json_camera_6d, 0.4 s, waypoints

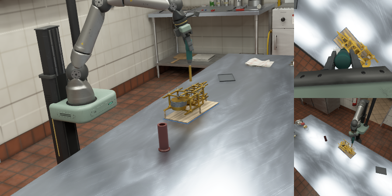R 211 -249 1843, 36 86 36, 23 29 -93, 35. Base. Camera 1443, -9 -94 -32
{"arm": {"position": [0.211, -0.249, 1.843], "rotation": [0.903, -0.418, 0.099, 0.235, 0.289, -0.928], "gripper": 0.035}, "base": [0.000, 0.000, 0.000]}

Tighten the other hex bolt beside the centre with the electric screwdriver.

{"arm": {"position": [0.145, -0.236, 1.801], "rotation": [0.903, -0.418, 0.098, 0.235, 0.289, -0.928], "gripper": 0.025}, "base": [0.000, 0.000, 0.000]}
